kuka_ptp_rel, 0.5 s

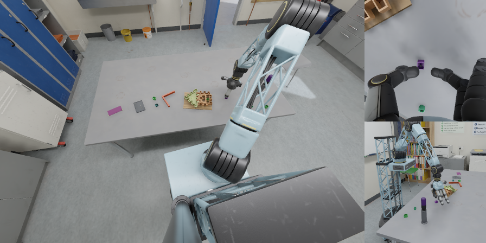R joints 44 48 11 101 -15 32 21, 610 -398 46, 1 0 -100, 70 -71 1, 25, tips 0 -25 158, 30 122 159, 0 23 160, -30 125 157. Torso joints 505. Base. Camera 3 186 878, 47 -13 -88, -26 -96 0

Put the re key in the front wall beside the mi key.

PTP_REL {A1 -0.84, A2 1.35, A3 -1.04, A4 0.97, A5 0.05, A6 -1.89, A7 1.17}
GRIP(24.9)
